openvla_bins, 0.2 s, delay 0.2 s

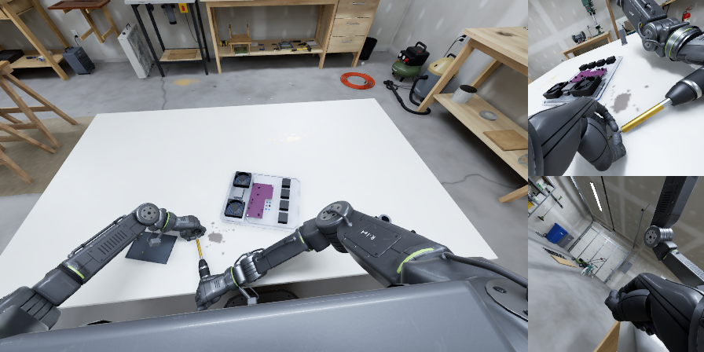R -195 392 582, -55 69 47, -74 -15 -65, 0, tips 30 55 86, 17 33 56, 4 30 58, -7 25 57, -17 24 55. L -245 228 695, 15 78 60, -88 39 -28, 0, tips 14 -32 89, 16 -48 91, 6 -37 52, -8 -36 47, -19 -35 42. Base. Head -6 54. Camera 1454, 0 -59 -81

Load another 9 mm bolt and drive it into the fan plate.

128 128 127 128 128 128 0 128 128 128 128 128 128 128 128 128 128 128 128 128 128 128 128 128 128 128 128 128 0 128 128 128 128 128 128 128 128 128 128 128 128 128 128 128 128 128 128 128 128
